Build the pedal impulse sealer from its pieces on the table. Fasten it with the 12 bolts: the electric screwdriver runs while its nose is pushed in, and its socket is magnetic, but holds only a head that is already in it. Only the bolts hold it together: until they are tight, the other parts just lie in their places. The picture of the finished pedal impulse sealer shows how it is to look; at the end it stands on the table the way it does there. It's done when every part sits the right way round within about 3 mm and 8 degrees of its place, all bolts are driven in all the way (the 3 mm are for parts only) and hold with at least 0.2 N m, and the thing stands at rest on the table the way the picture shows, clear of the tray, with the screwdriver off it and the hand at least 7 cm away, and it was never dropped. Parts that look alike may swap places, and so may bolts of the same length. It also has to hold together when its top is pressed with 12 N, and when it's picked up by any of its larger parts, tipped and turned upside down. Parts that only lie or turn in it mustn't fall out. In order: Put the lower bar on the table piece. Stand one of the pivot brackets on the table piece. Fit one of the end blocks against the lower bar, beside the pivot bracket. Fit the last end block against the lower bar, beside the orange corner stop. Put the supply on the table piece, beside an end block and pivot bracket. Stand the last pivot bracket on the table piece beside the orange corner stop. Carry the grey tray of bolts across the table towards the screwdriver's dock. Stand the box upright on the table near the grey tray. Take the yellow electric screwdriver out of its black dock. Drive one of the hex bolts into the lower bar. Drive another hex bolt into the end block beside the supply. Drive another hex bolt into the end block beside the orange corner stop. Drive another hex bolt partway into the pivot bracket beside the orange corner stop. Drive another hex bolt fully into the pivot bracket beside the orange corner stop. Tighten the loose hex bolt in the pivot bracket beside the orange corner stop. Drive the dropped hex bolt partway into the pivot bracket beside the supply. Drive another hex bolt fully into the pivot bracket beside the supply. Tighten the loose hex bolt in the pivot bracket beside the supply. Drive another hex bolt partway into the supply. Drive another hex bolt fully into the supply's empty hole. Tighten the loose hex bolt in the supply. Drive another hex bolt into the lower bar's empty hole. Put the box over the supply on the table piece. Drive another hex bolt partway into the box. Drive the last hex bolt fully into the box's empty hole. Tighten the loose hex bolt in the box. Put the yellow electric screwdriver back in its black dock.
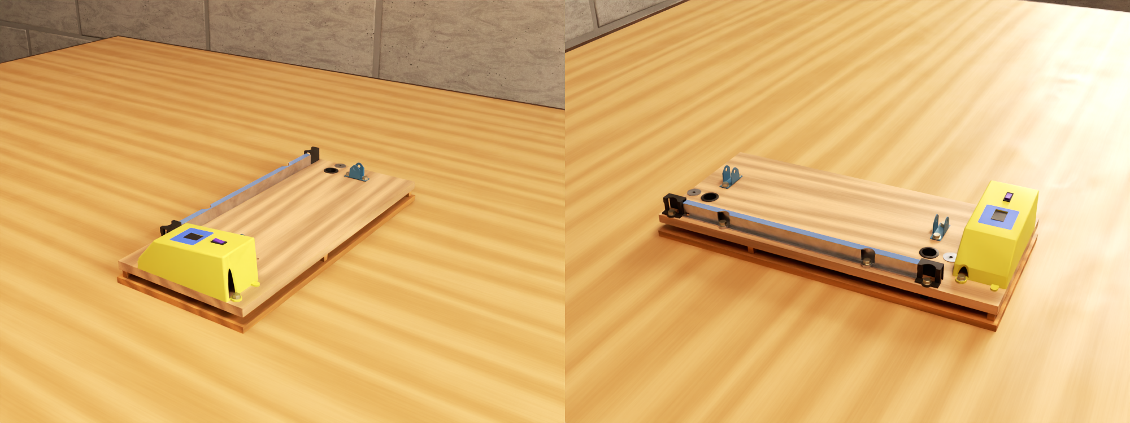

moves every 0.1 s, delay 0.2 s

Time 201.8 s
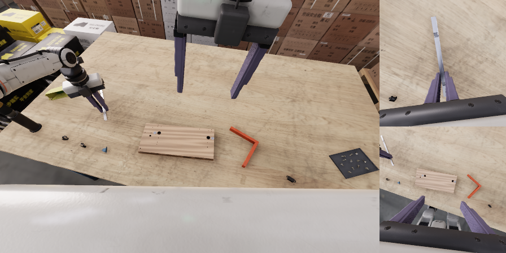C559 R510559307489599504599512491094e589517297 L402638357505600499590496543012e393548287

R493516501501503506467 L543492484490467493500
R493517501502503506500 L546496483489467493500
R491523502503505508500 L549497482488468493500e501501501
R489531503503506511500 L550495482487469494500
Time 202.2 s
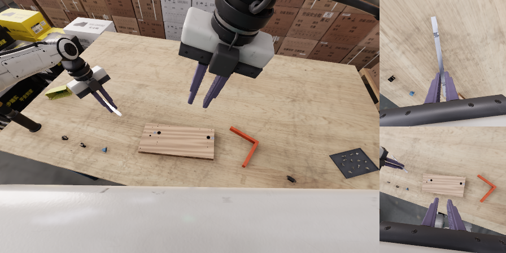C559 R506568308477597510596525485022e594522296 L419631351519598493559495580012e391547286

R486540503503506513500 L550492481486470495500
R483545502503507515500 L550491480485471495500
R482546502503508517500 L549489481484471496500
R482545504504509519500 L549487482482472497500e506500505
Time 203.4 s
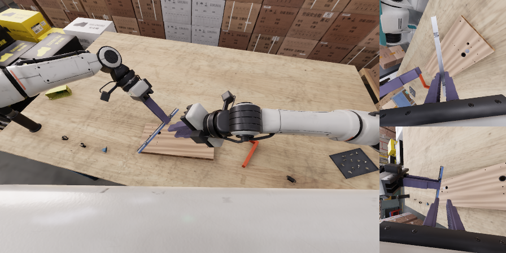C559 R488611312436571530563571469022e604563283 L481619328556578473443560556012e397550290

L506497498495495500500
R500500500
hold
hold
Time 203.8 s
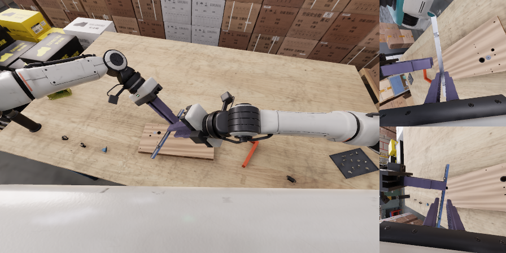C559 R488612312436570530563571469022e604564283 L488617325561573470435569533012e398551291

hold
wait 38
R498502501
R497503502
R495505502
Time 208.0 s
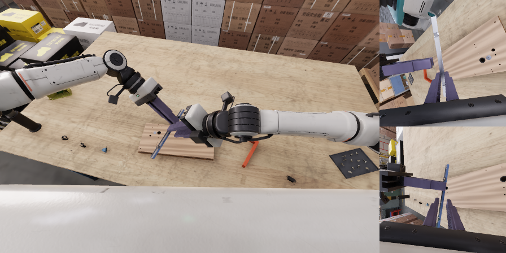C559 R488612312436570531563571469022e604564283 L488617325562573470435569533012e398551291

R494507502
R494507502
R495505502
R497504502
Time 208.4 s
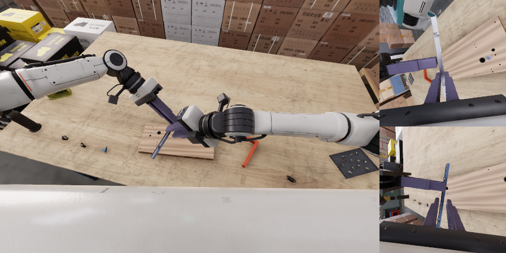C559 R485614313436570530563571469022e602565284 L488617325562573470435569533012e398551291

R498503501
hold
hold
R500500501501500500495
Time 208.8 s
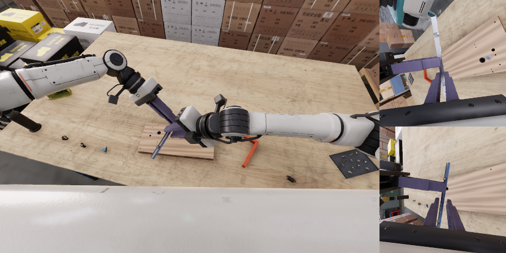C559 R484616314436570530563571469022e600566284 L488617325562573470435569533012e398551291

hold
hold
hold
R500500500500500500495
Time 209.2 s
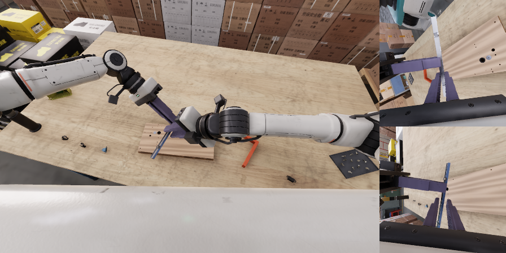C559 R484616314436570531563571469019e600567284 L488617325562573470435569533012e398551291

hold
R500500500500500500497
hold
R500500500500500500497
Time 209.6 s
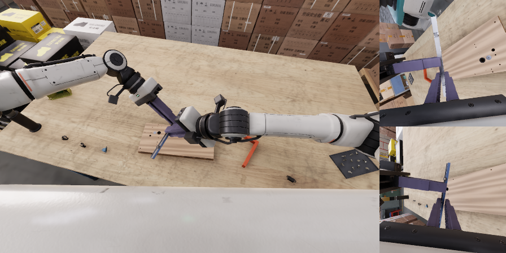C559 R484616314436570531563571469008e600567284 L488617325562573470435569533012e398551291

hold
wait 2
L500500500499500500500
R500500500500500500505
hold
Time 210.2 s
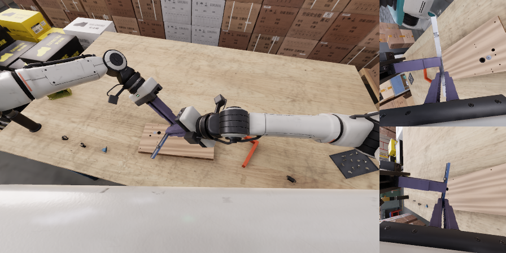C559 R484616314436570531563571469006e600567284 L488617325562573470435569533012e398551291

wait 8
L500500500500500500517
hold
hold
hold
hold
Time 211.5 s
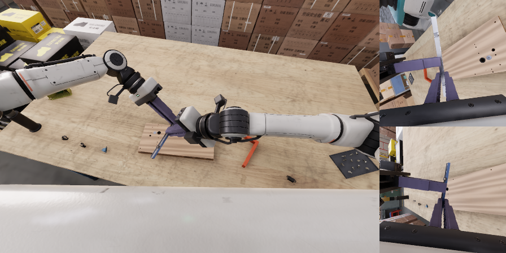C559 R484616314436570531563571469006e600567284 L488617325562572469435569533015e398551291

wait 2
L497498501
L494494503
L490488506
L486484508
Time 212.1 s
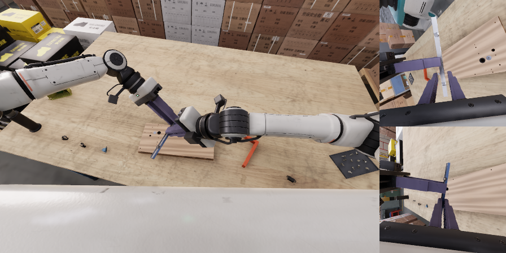C559 R484616314436570531563571469006e600567284 L488616325562572469435569532029e398551291

L486485507e495489499
L490489505
L495494503
hold
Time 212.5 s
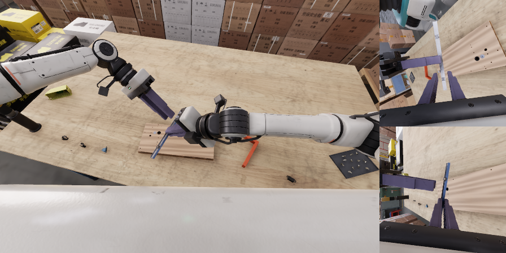C559 R484616314436570531563571469006e600567284 L483611328562572469435569532029e396548290

hold
L500500499
hold
L500500500
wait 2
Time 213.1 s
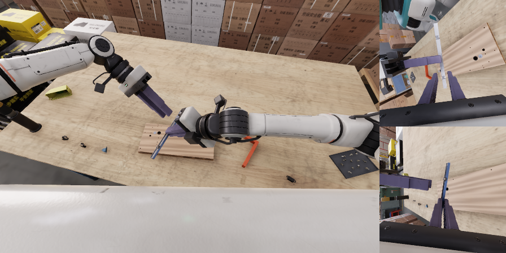C559 R484616314436570531563571469006e600567284 L481609329562572469435569532029e396547290

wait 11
R500497500 L499498500
R500494500 L498496500501500501500
R501492501497502499500 L490496501503500505500
R502492502493506498500 L479500502505500510500
R504498506488511496500 L467505502506500514500
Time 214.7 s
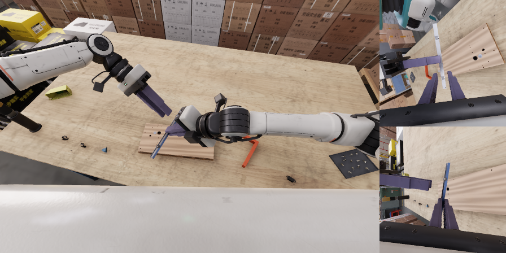C559 R484615314436571531563571468006e600566284 L480608329561574470434568533029e395547290

R507507510482516494500 L456512502508500517500
R509514513479521492500 L450516503508500518500e484485488
R510518516479524490500e474495515 L449517503508500517500
R511520517480525489500 L448517502508500517500
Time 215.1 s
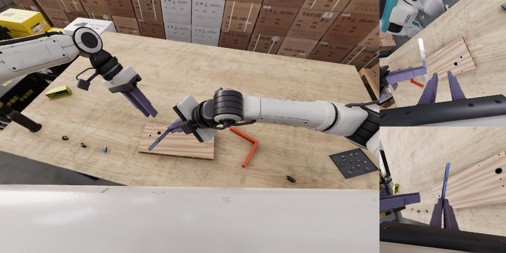C559 R486615318447581526558556442006e596564288 L464611330542588479421547539029e390541287

R511520518482526489500 L448517501508500518500
R512521517483527488500 L451516502508500518500
R512519517485528487500 L455514503508500518500
R510517515488527487500 L466511502507500515500
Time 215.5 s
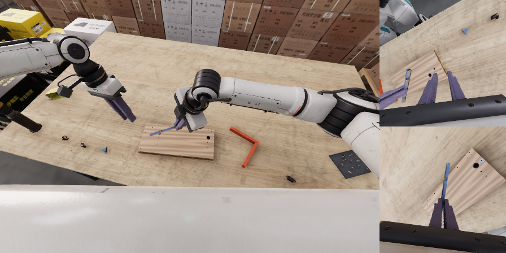C559 R490624326470594515535525410006e584563294 L441619331517598491412519543029e383536281

R509516513490526487500 L479506501505500510500
R507516509493521489500 L490502501502500505500
R504516506496513492500 L497501500
R503514503498507495500 L500500500
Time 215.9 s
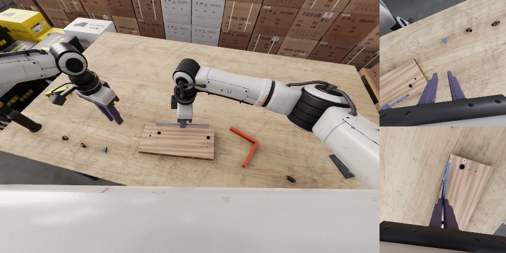C559 R494632332493600503498503400006e568562298 L429623332498600501410498544029e381535277

R501509501
R500505500
R500502500
hold
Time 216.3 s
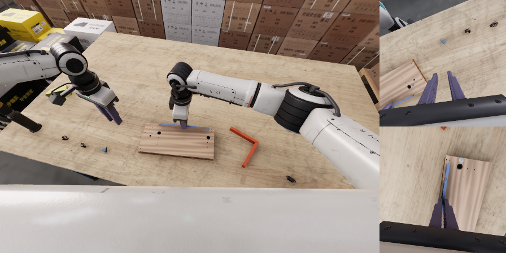C559 R495637333499600500489500401006e561563297 L428623332498600500410498544029e381535277

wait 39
R500501500
R500502500
R500503499
R501505499
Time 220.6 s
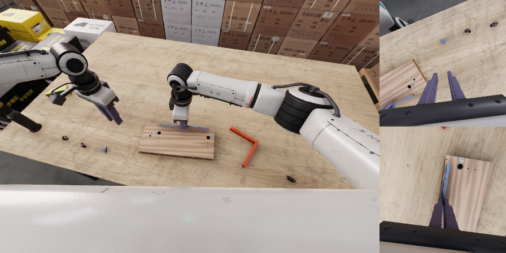C559 R495637333499600500489500401006e561564297 L428623332498600500410498544029e381535277

R501506500
R501505500
R500503500500500501500
hold
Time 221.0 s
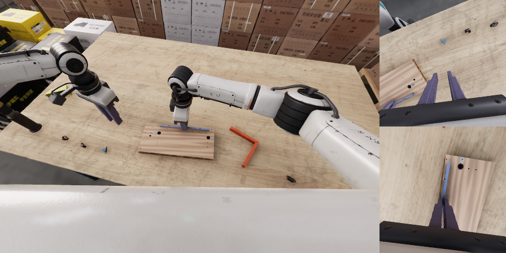C559 R495639333499600500489500401006e561564297 L428623332498600500410498544029e381535277

hold
hold
hold
hold
R500502500500500500516
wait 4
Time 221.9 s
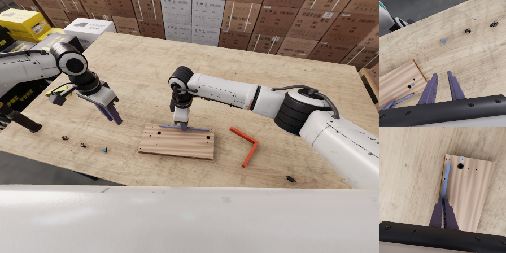C559 R495640333499600500489500401006e561565297 L428623332498600500410498544029e381535278

hold
R500498500
R500496500
R501492500
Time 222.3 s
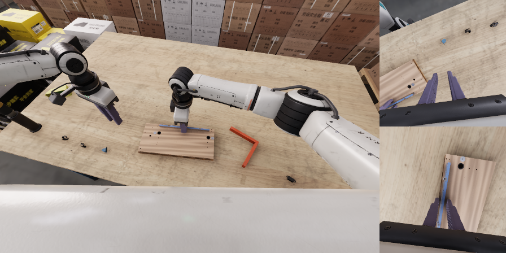C559 R495640333499600500489500401022e561565297 L428623332498600500410498544029e381535277

R501489500
R500489500
R499492500
R499495500
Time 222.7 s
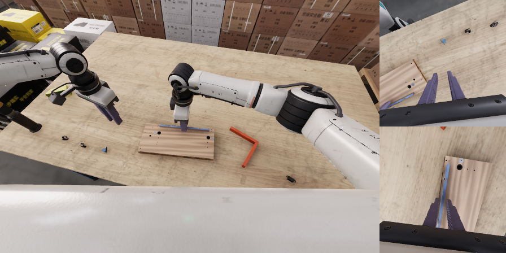C559 R496636333499600500489500401022e562563297 L428623332498600500410498544029e381535277

hold
hold
R500500500
hold
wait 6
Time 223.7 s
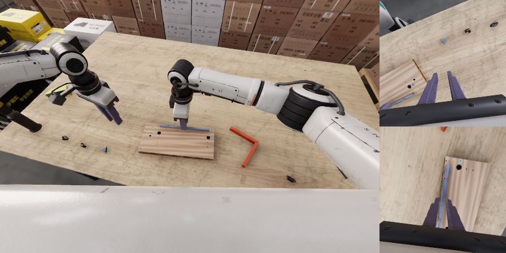C559 R495634333499600500489500401022e562562298 L428623332498600500410498544029e381535277

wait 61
R501497500 L498502498501504499500
R502494500 L496503495501509498508
R510491499 L491505489501517497500
R520490499 L487508483501524496500
R532491499 L482512478502529495500e482500472
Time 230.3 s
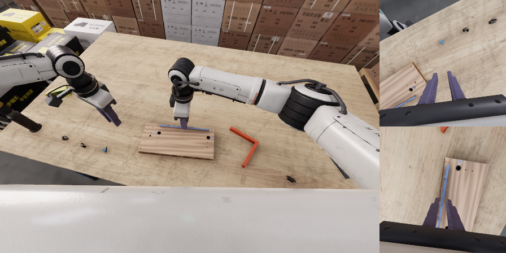C559 R496633333499600500489500401022e563562298 L427624330500600502415499553029e379536276

R541493499 L479514475503532494500
R546494499 L478513474504533493500
R547494498 L478512474504532494500
R548495497 L481512478505529495500
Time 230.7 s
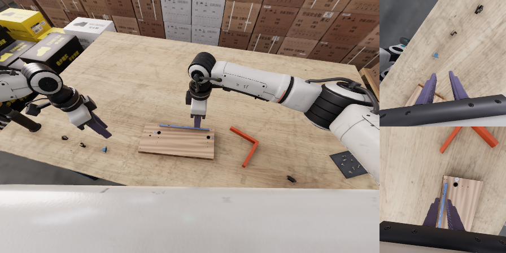C559 R512628332498600501489501401022e576560297 L419629320510599503448502585037e372536263

R548496497 L487513483505526495500
R547496497 L491513489503518497500
R547496498 L495512495502510499500
R548495498 L498509498
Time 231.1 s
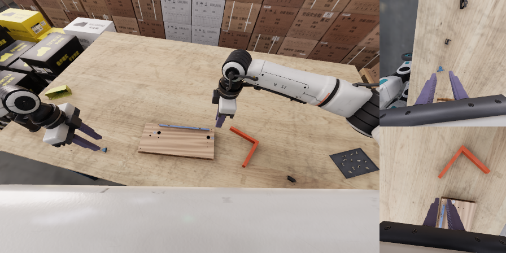C559 R533626331498600501489501401022e595558291 L411634311519598504487498599037e366537250

R548495497 L499504500500501500500
R548495497 L500501500
R547496498
R544496498
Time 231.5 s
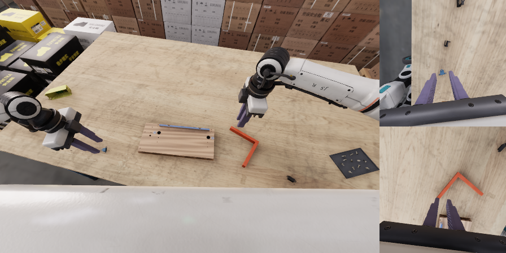C559 R554624330498600501489501401022e611554282 L410637310520598504493497600037e366538250

R541496498
R532497499
R521499499
R511500499
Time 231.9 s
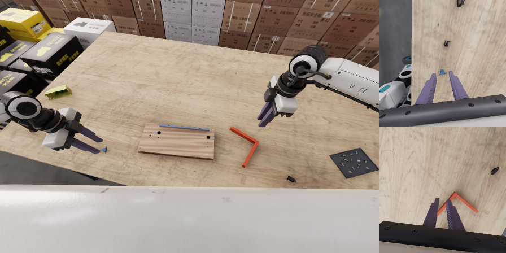C559 R573622329498600501489501401022e621551272 L410637310520598504493498600037e366538250

hold
hold
hold
hold
hold
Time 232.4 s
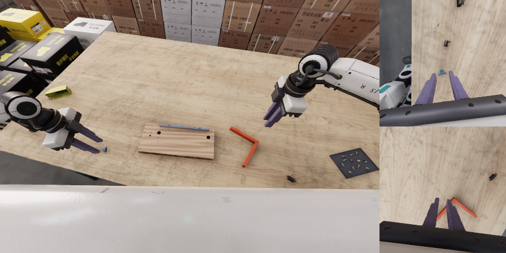C559 R577622329498600500489500401022e624550269 L410637310520598504493498600037e366538250

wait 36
L500502500500499500500
L501504499500496500500
L501508498500495500500
L501513499500495500500
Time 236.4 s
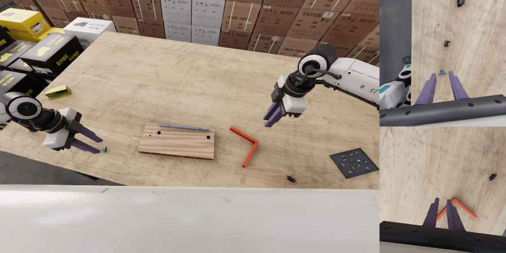C559 R577622329499600501489500401022e624550269 L410638310520598504491498600037e366538250

L500515500500496500500
L500514500
L500510500
L499506499
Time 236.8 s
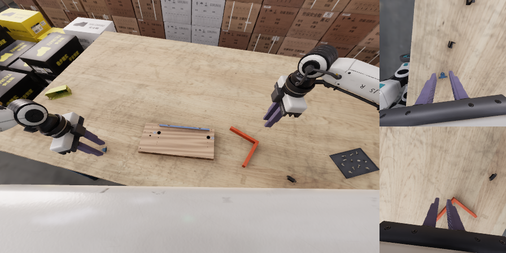C559 R577622329499600500489500401022e624550269 L410644309520598505485498599037e367539251

L500503499
hold
hold
L500500501500500500497
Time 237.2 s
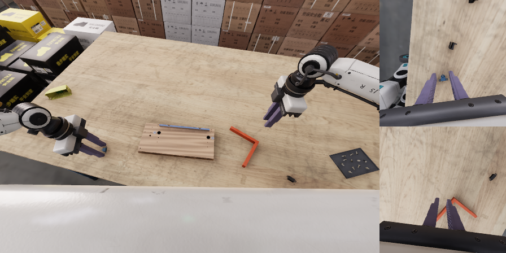C559 R577622329499600501489500401022e624550269 L410646309519598505485498599037e367540252

hold
hold
hold
L500500500500500500497
hold
